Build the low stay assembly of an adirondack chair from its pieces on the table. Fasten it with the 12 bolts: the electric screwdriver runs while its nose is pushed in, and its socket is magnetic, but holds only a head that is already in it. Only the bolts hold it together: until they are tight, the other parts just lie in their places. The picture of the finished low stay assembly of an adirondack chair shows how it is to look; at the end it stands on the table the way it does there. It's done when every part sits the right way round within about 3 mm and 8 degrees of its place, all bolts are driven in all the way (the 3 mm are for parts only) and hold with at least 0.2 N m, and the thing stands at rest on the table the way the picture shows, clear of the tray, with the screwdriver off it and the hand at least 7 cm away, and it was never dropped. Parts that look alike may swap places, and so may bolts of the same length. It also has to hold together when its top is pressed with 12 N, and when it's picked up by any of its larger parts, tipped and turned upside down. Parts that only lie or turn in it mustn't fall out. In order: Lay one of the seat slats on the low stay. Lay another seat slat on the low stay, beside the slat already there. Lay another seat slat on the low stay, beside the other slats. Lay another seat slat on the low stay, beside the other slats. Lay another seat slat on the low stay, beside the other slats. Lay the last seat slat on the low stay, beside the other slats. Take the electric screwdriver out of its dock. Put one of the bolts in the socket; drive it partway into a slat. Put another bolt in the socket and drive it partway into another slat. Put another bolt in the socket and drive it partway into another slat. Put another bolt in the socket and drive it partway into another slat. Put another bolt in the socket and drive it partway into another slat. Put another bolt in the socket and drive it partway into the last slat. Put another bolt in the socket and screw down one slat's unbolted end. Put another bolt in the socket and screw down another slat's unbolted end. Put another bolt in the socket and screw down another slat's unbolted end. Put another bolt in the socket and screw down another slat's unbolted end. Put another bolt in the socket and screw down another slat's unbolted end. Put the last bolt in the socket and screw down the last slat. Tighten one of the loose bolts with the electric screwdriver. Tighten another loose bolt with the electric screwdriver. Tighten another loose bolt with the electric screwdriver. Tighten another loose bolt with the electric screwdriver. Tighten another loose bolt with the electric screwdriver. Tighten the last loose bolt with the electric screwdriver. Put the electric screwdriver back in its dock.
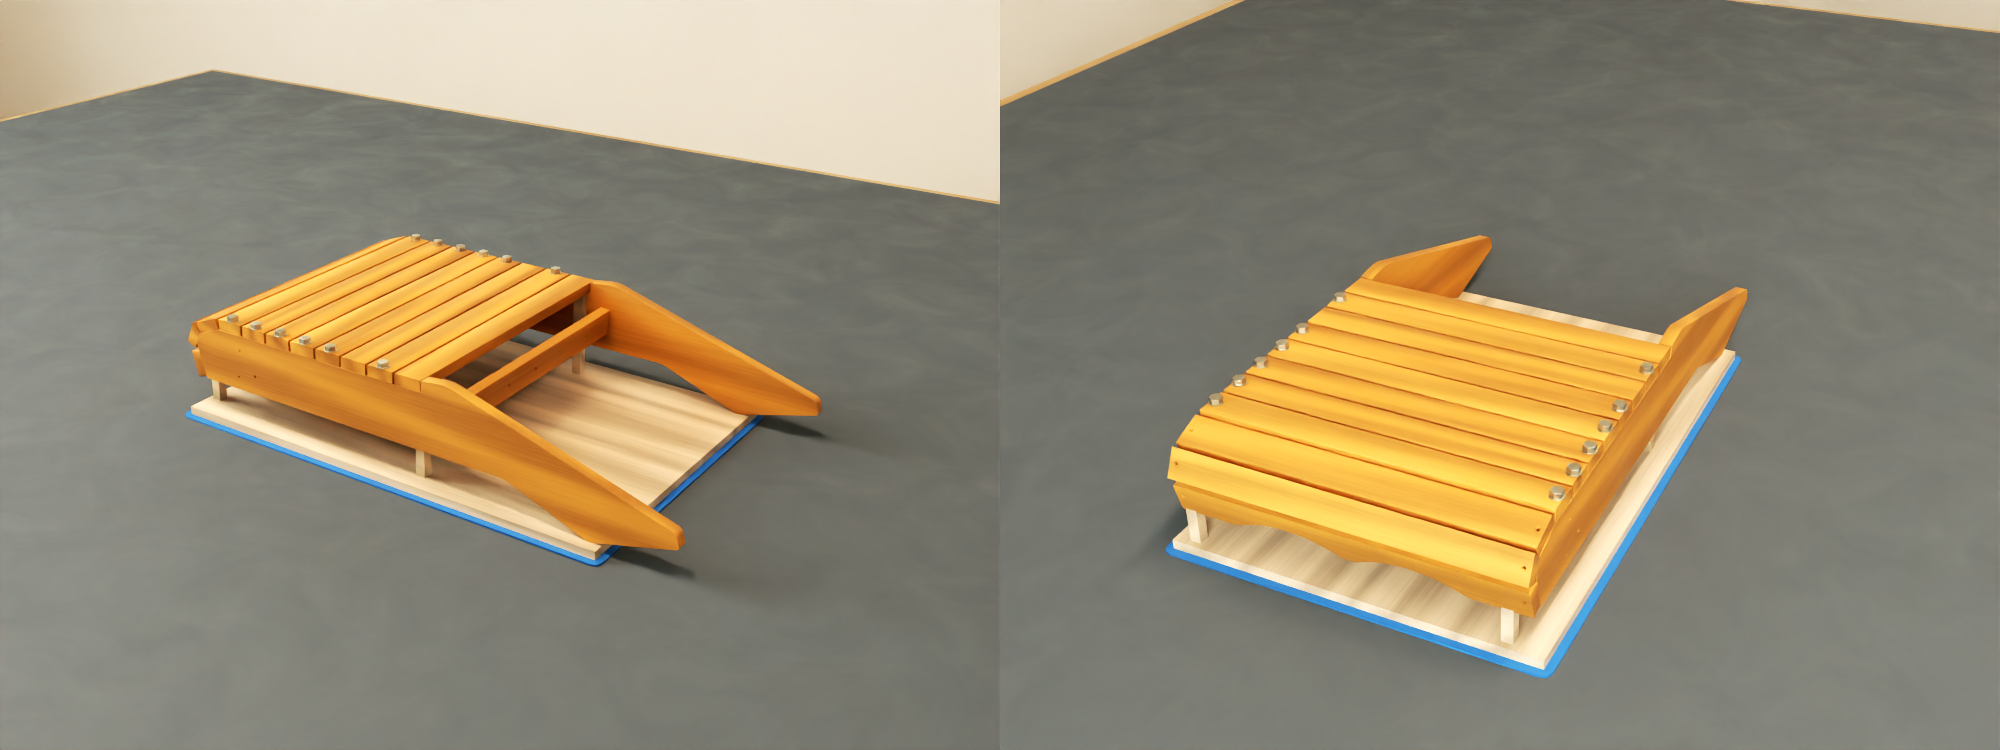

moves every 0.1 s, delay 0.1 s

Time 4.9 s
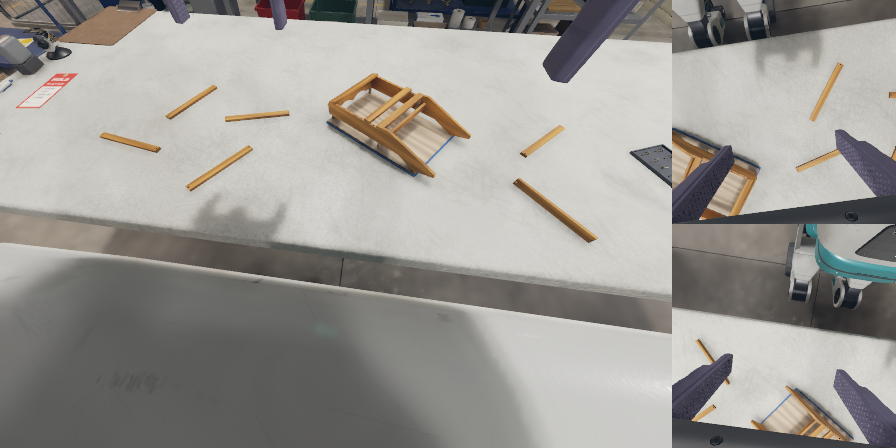C561 R555519287499600501401499513128e613487255 L463532345500600500401500513128e413498301 E508561

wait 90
E495495
E482480
E469465
E467462
hold
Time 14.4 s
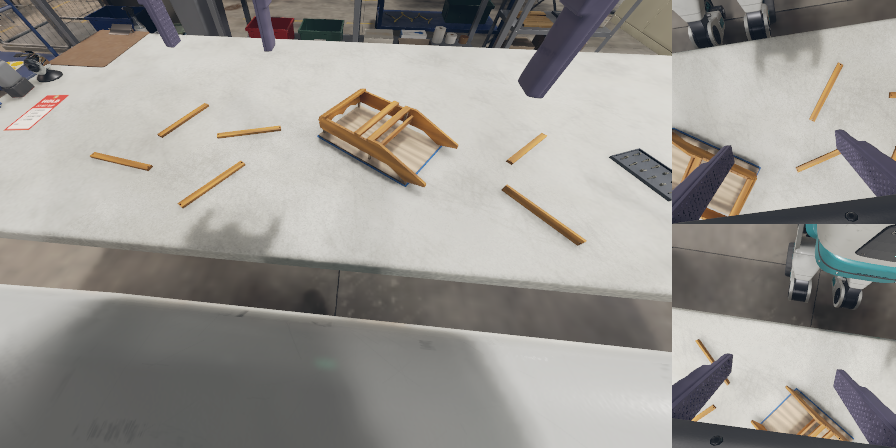C555 R551521290499600501400499505128e611489263 L454534340500600500400500505128e408500292 E503556

hold
hold
hold
hold
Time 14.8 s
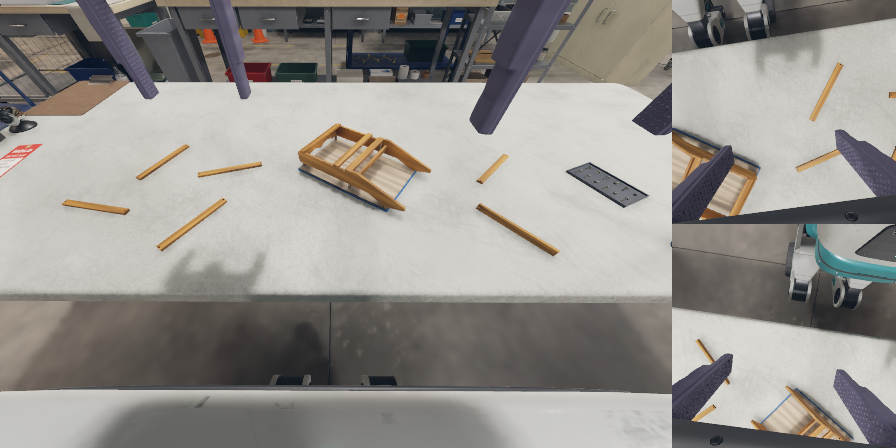C552 R547522292499600501400499499128e609491268 L448535336500600500400500499128e404501285 E500552

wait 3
R500497500 L500497500
R500492500e500492500 L500492500e500492500
R500487500e501485500 L500486500e499486500
R500482500e501481500 L500482500e499481500
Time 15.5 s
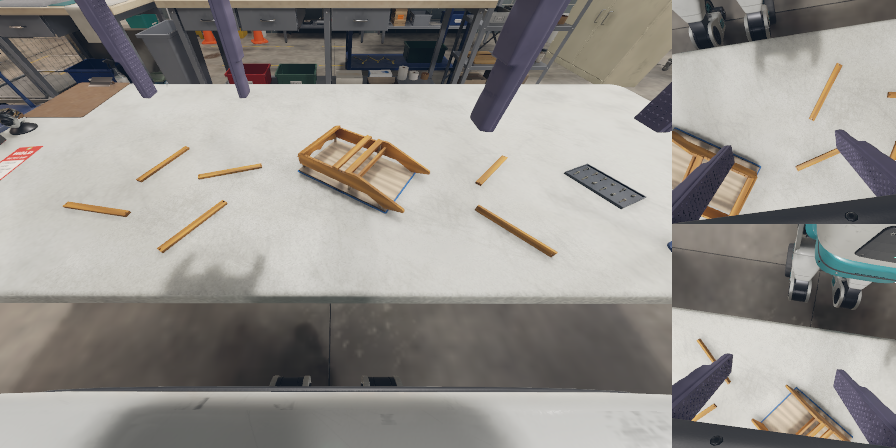C552 R547522292499600501400499499128e608491268 L448534336500600500400500499128e404502285 E500552

R500478500e500477500 L500478500e499477500
R500473500e500473500 L500473500e500472500
R500469499e501469501 L500470500e499469500
R500467500e502465501 L500467500e498466501
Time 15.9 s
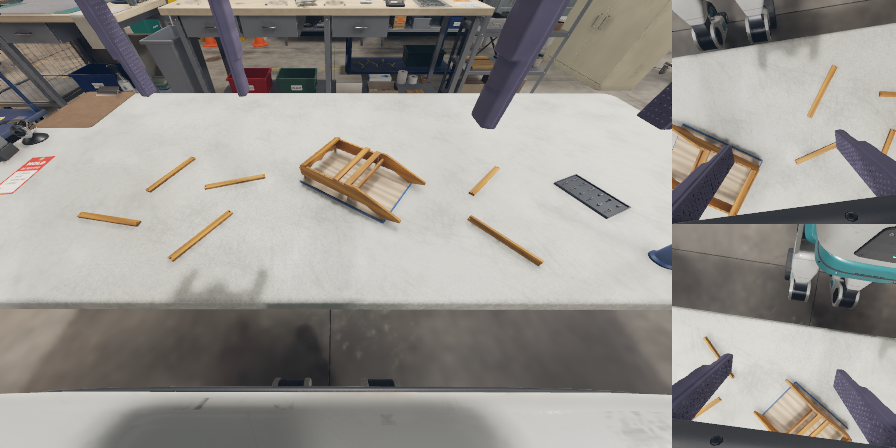C552 R547520292499600501400499499128e608491267 L447533336500600500400500499128e405501285 E500552

R500466500e503462503 L500465500e497464502
R500466500e505461505 L500465500e495463504
R500466500e506460508 L500466500e493463506
R500468500e508461511 L501468501e491463507
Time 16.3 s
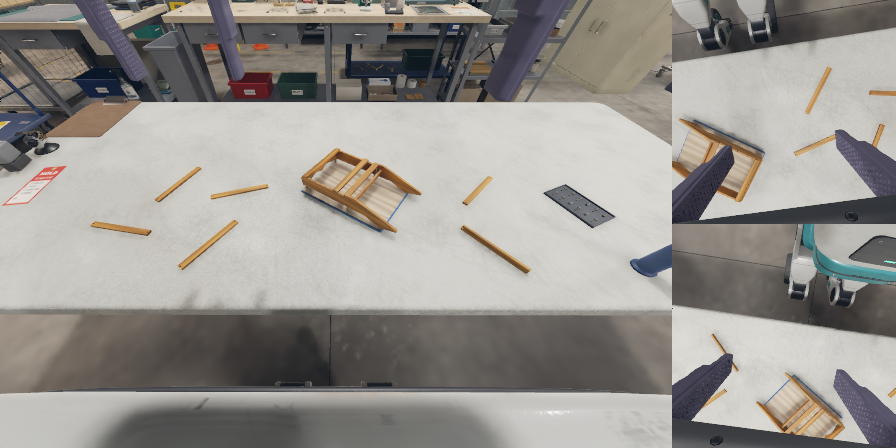C552 R547515292499600501400499499128e607487265 L447528336500600500400500499128e406497283 E500552

R500470500e510463514 L501471501e489465509
R501473500e511465517 L500474500e487468510
R501478500e512469518 L500478500e486471510
R500483500e512474520 L500483501e486475511
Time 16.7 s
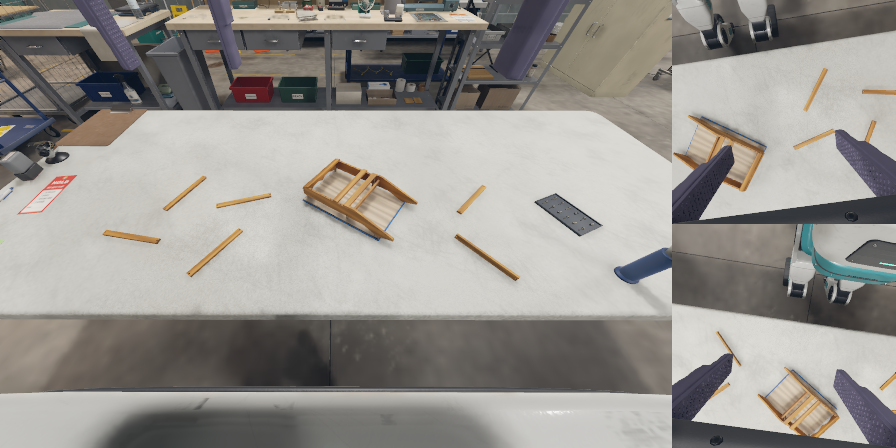C552 R547513292498600501400498499128e606484263 L447525336500600501400500499128e408494283 E500552

R500488500e512480519 L501489501e486482511
R501494500e511486516 L501494501e487488510
Re509491513 Le490494508
Re507494508 L500500500
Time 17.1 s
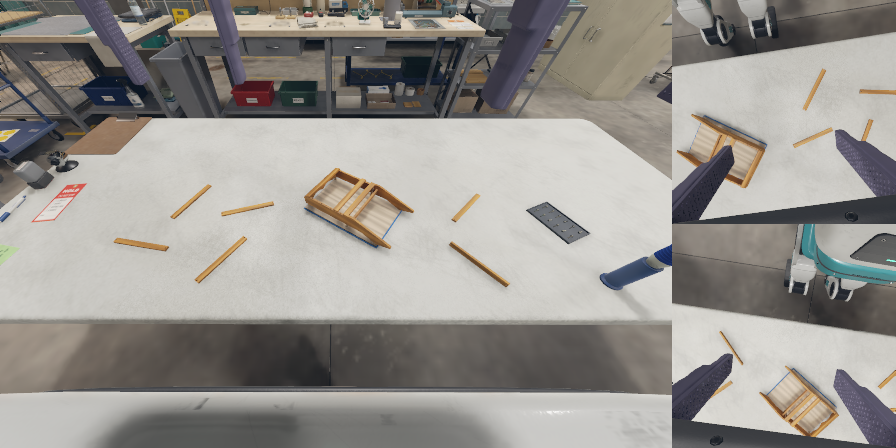C552 R547518292499600501400499499128e607488266 L448531336500600501400500499128e406498284 E500552

hold
hold
L500500500
hold
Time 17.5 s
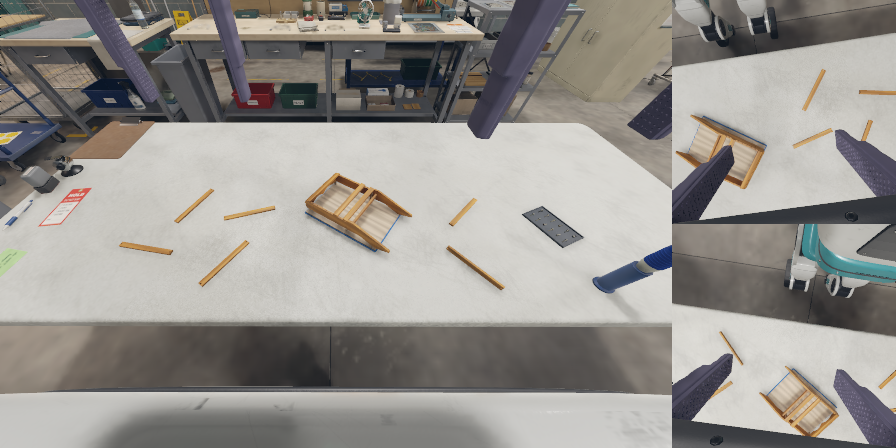C552 R547523292499600501400499499128e609491268 L447535336500600500400500499128e404501285 E500552

hold
hold
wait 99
B507500500
B520500500
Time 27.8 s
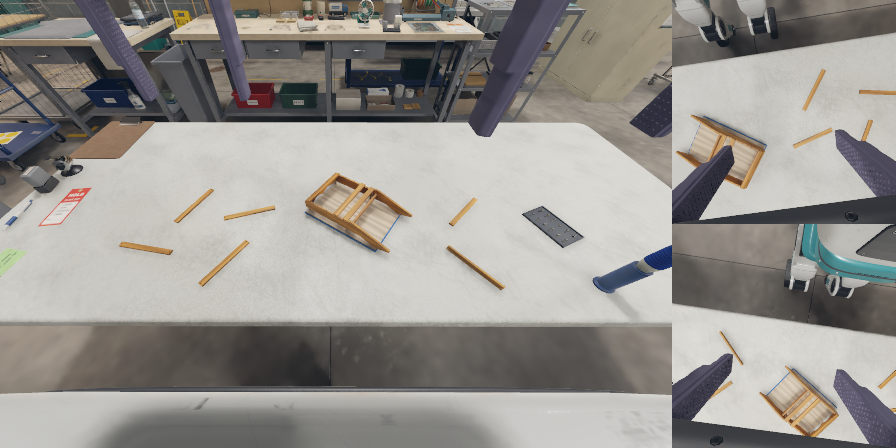C552 R547522292499600501400499499128e609491268 L447535336500600500400500499128e404500285 E500552

B535500500
B547500500
B554500500
B554500500
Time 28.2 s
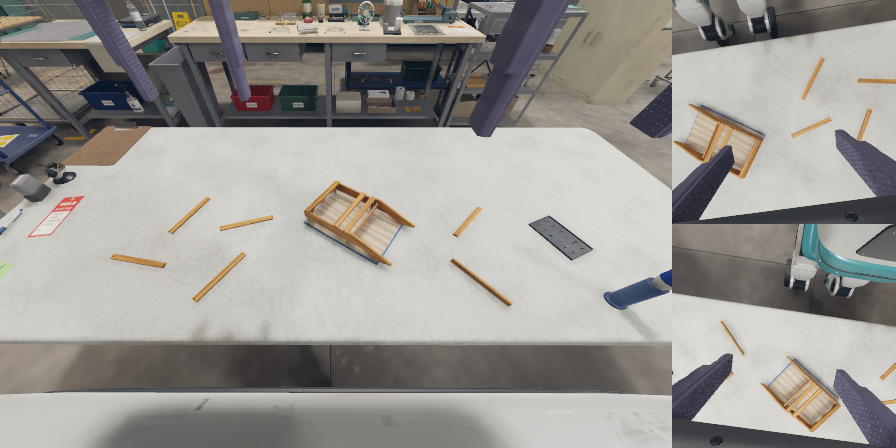C552 R547522292499600501400499499128e609491268 L448535336500600500400500499128e404501285 E500552

B548500500
B537500500
B522500500
hold
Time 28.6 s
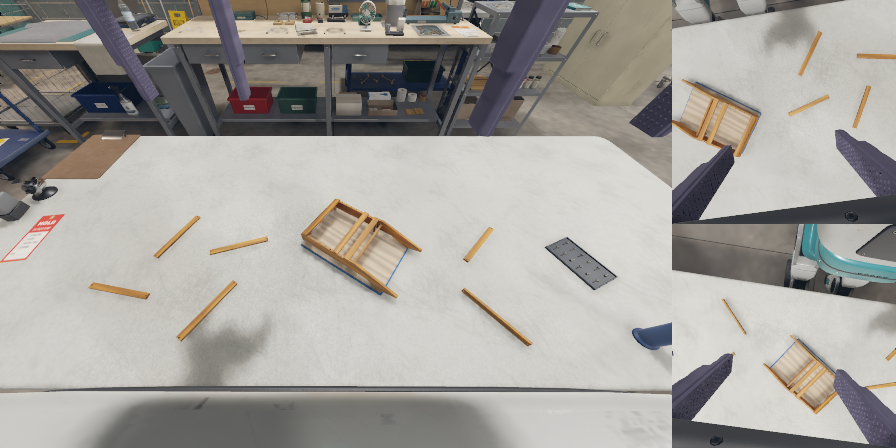C552 R547523292499600500400499499128e609491267 L447535336500600500400500499128e404500284 E500552

hold
hold
hold
hold
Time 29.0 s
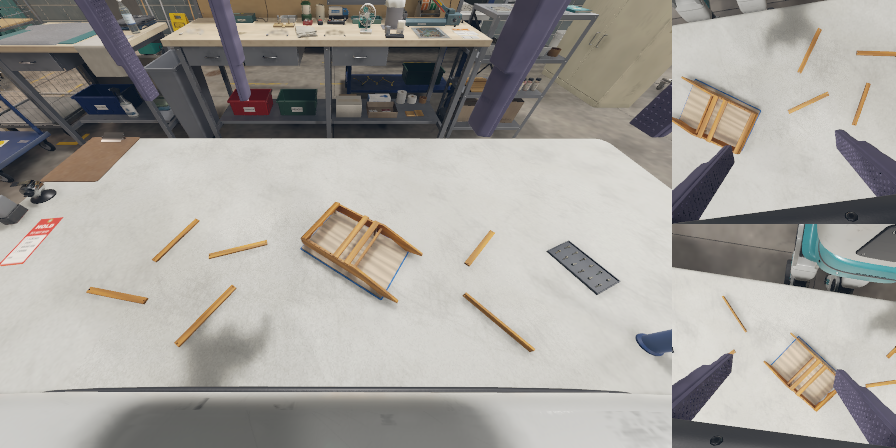C552 R547522292499600501400499499128e609491268 L448535336500600500400500499128e404501285 E500552

hold
hold
hold
hold
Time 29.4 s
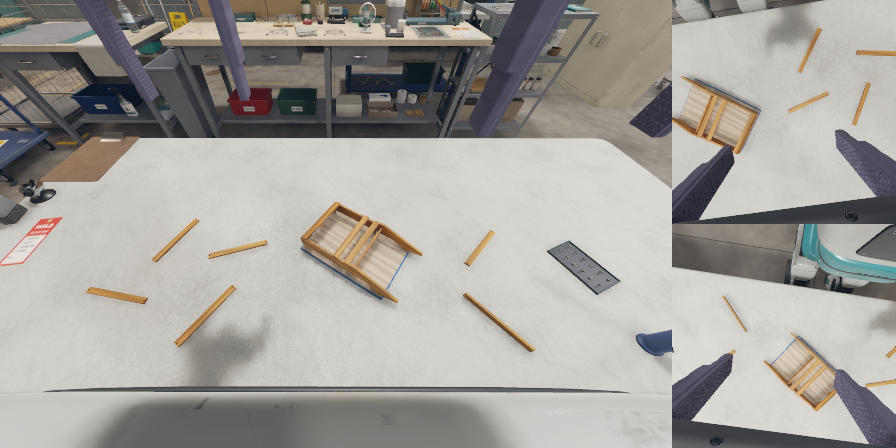C552 R547522292499600501400499499128e609491268 L447535336500600500400500499128e404501285 E500552

hold
hold
hold
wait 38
L499504498500501500460
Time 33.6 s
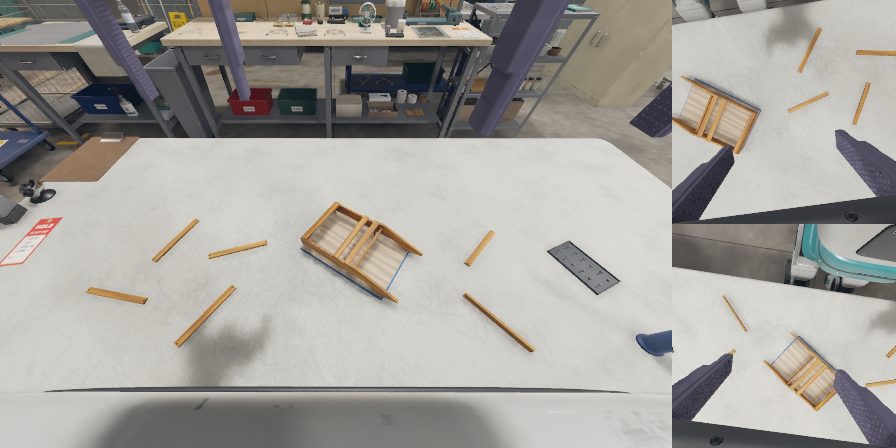C552 R547522292499600501400499499128e609491268 L447535336500600500400500499128e404500285 E500552

L496513494500502500460e488499492
L491524488500504500460e479498485
L487534482500506500500
L486541479500507500500e469517484
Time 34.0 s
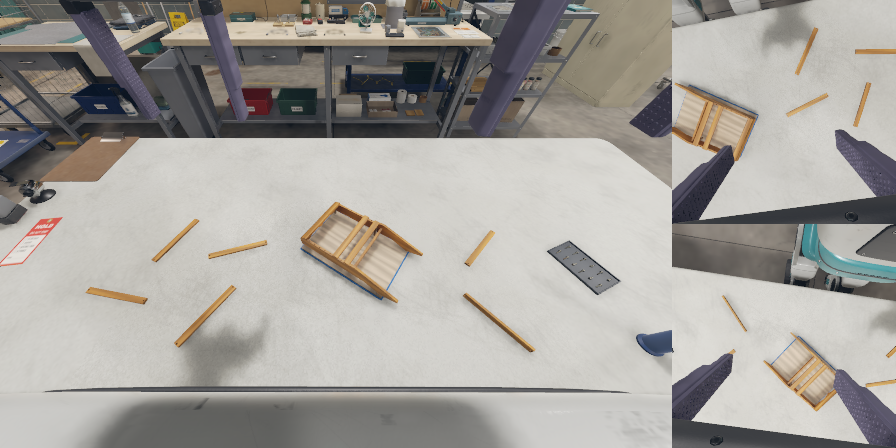C552 R547522292499600501400499499128e609491268 L444545331499600501400499505113e395502280 E500552

L485544479499508499460
L485544478499508499460
L485544478500508500461
L485543478500507500500e477519482
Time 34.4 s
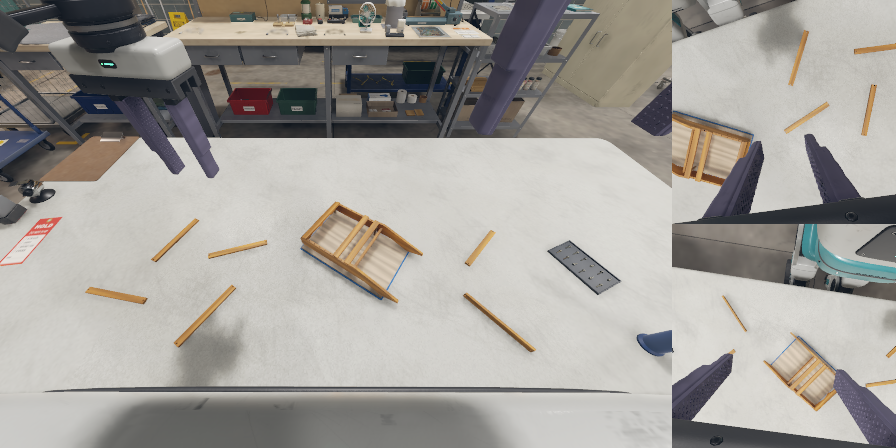C552 R547522292499600501400499499128e609491268 L438562323500600501401500516042e386509274 E500552

L486543478499507500500
L486544478499508500500
L485544478499508500500
L485543478500507500500
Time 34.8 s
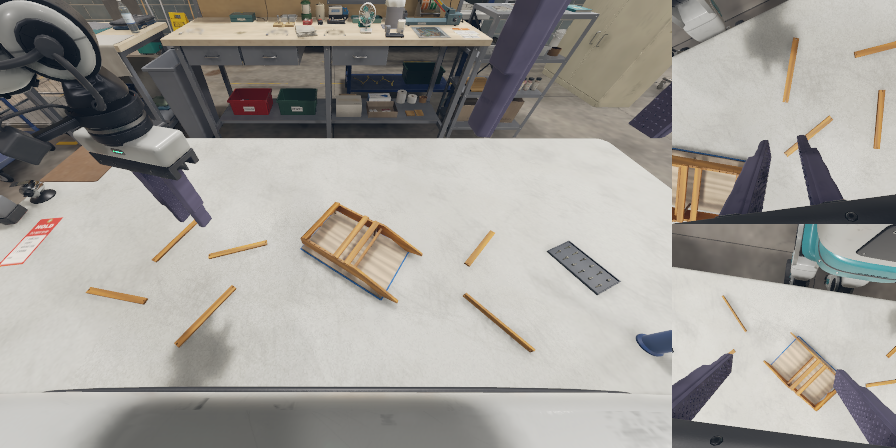C552 R547523292499600501400499499128e609491268 L432582313500600500404500527034e376519266 E500552

L485543478500507500500
L485543478500508500500
L485544478500508500500
L486543478500508500500
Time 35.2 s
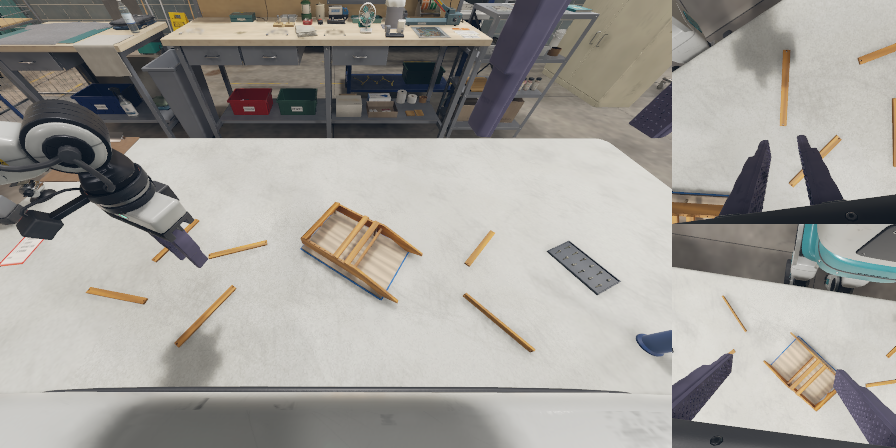C552 R547522292499600501400499499128e609491268 L425602303500600500408499538034e369528256 E500552

L486543478500507500500
L486544478500507500500
L486544479500507500500
L487541481500507500500
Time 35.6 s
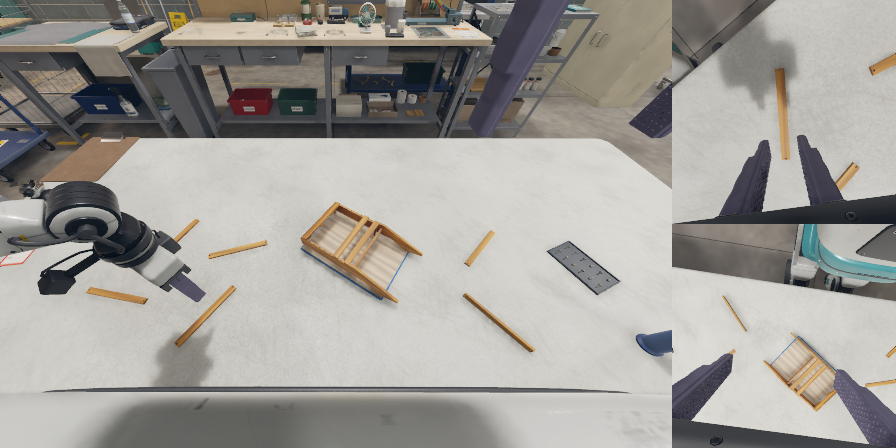C552 R547522292499600501400499499128e609491268 L419622294500600500413500549034e365534247 E500552

L491536488500505500500
L495529494
L499521498
L500514500
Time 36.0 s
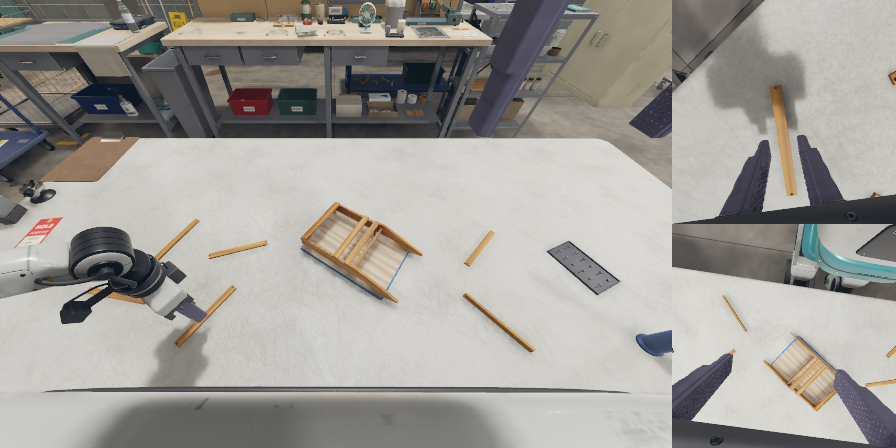C552 R547522292499600501400499499128e609491268 L416637289500600500416500554034e365538244 E500552

L500508500
L500503500
L500501500
hold
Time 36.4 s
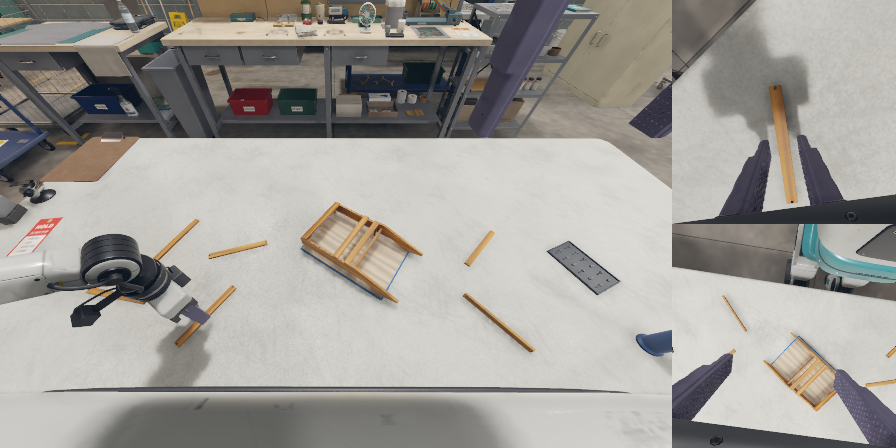C552 R547522292499600501400499499128e609491268 L416640289500600500416500554034e365539245 E500552

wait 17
L500500500500500500492
L500502499502500499500
L500504498504501497500
L499506498506501496500
L499507498507500495500
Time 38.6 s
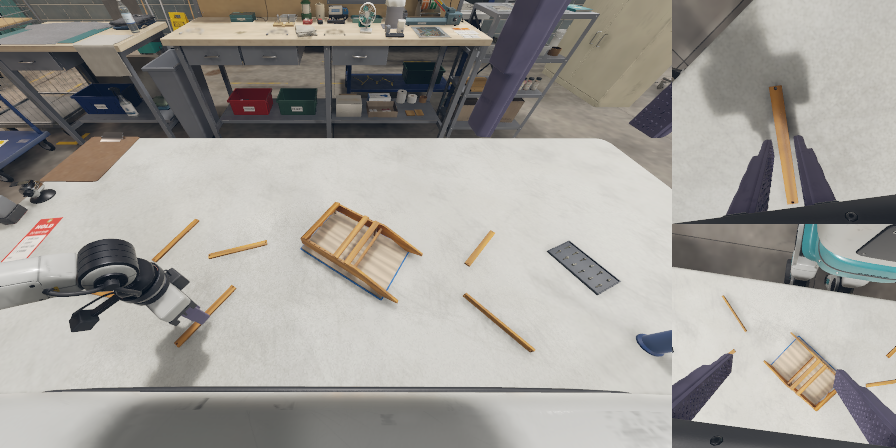C552 R547522292499600501400499499128e609491268 L416641288502600504416500554026e364539241 E500552

L499507498507500495500
L498507498507500496500
L499506498506500496500
L499505498504500497500
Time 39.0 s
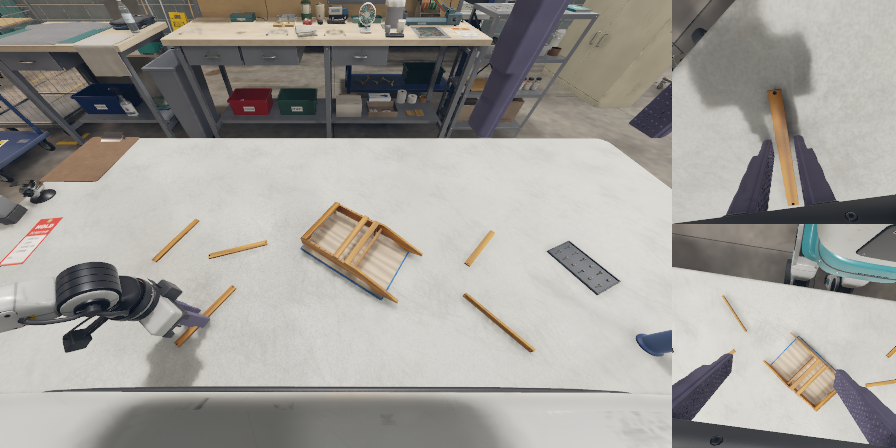C552 R547522292499600501400499499128e609491268 L415644288508599514416500554026e363538235 E500552

L499504499
L499503499501500500500
L500502499
hold
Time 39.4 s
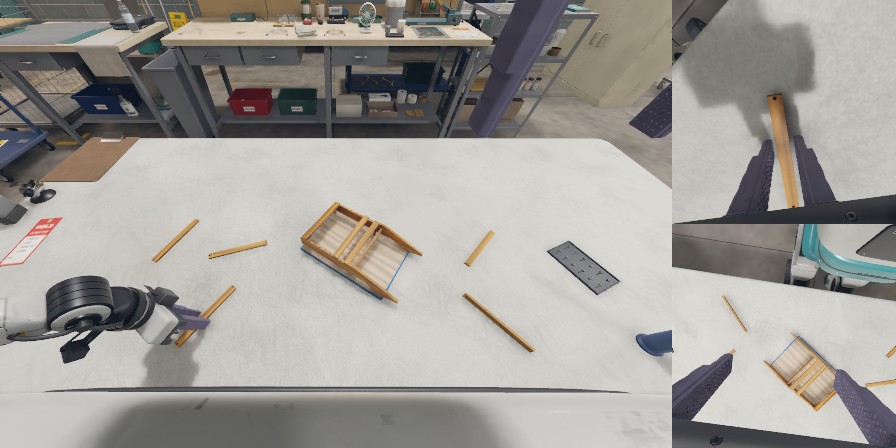C552 R547523292499600501400499499128e609491268 L415645287511598518416499554026e362538232 E500552

hold
L500501499499500500486
hold
hold
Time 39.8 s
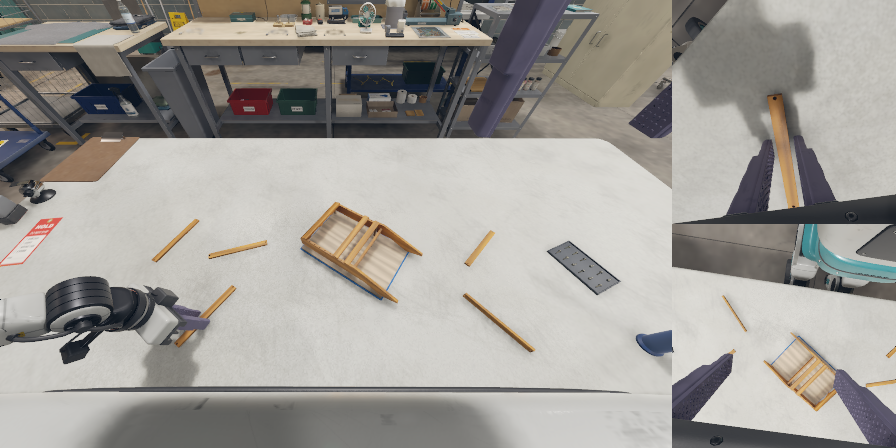C552 R547523292499600501400499499128e609491268 L415645287511598518416500554026e362538232 E500552

hold
hold
hold
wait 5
Le500504495
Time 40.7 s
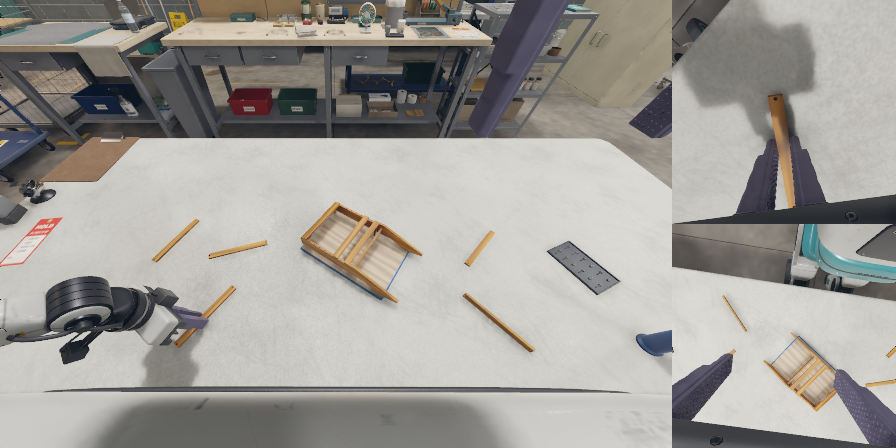C552 R547523292499600501400499499128e609491268 L415645287511598517416500554016e362538232 E500552

hold
hold
hold
hold
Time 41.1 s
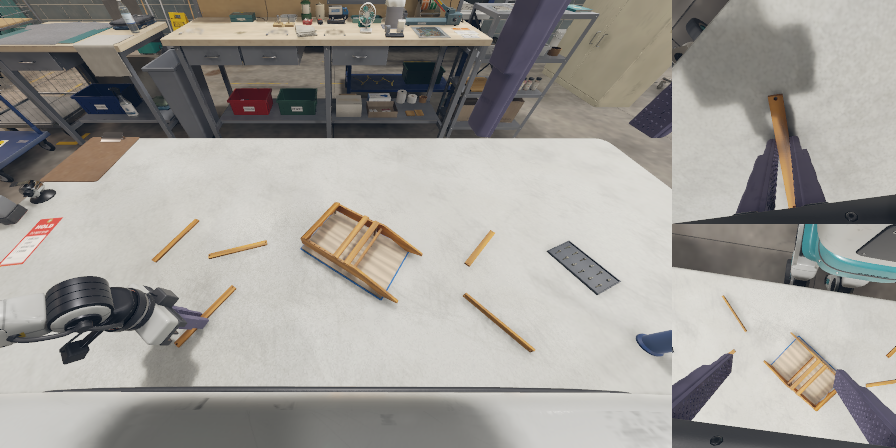C552 R547523292499600501400499499128e609491268 L415645287511598517416500554016e362539231 E500552

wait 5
R500500500500500500460
R497505501500504504460e505501495 L499498500
R493511502500508508460e511503489 L500494500
R489517503499513513500 L503479502500499498500
R486521504497517517500 L507464502500496496500
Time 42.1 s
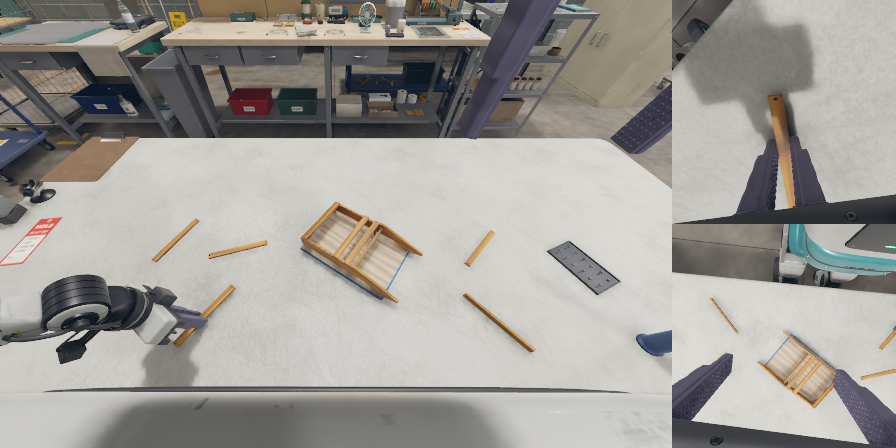C552 R545526292491600501401491508120e611491265 L415643287511598517416500554016e362538230 E500552

R485524504496518519460 L519462504497488491500
R484524505495518519460 L531468506494480484500
R484523505494518519460 L537471507491477480500
R484522504493517519460 L538472507490476480500
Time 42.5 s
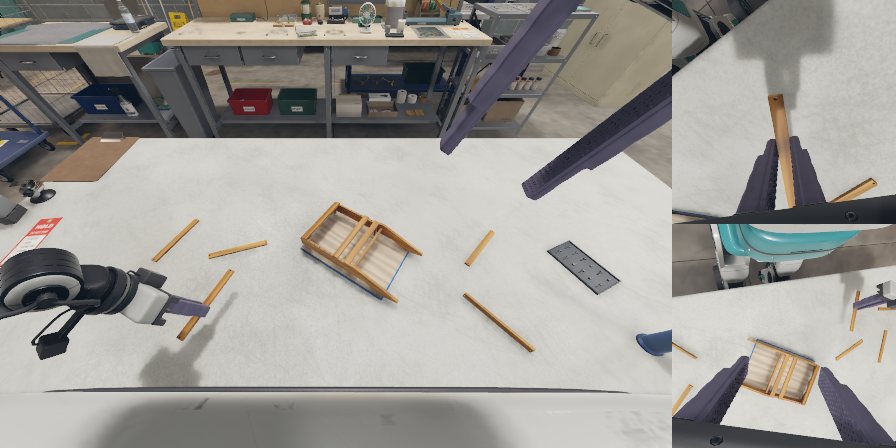C552 R538536294463593500413466536088e621502262 L425628288525596516408518533016e362535226 E500552

R485522504491516520460 L539473507488476480500
R486522504490516520469 L539473507487477480500
R486522504489515519500 L539473507486478481500
R486521504488514519500 L539473507484478481500
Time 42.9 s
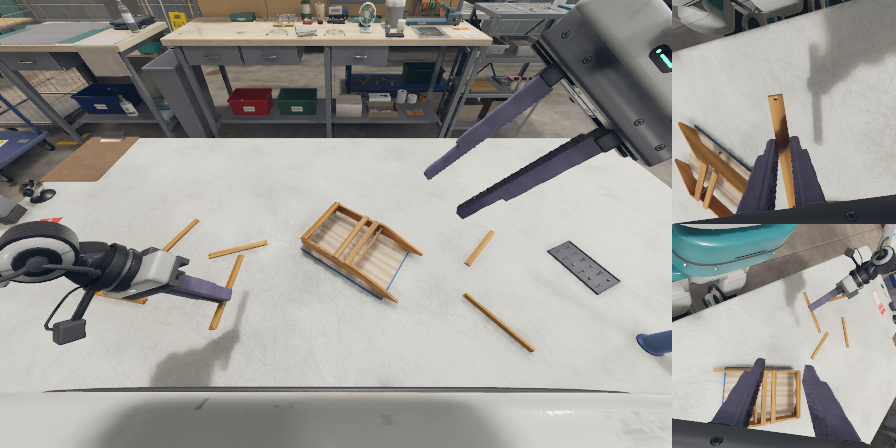C552 R531546296438578501438451561040e629515255 L442616291548587511413548493016e362535229 E500552

R486520504487513519500 L538471507483479481500
R486520505486512519500 L538470508482480481500
R486520504485511519500 L538471507480481482500
R487520504484510519500 L538472507479483482500
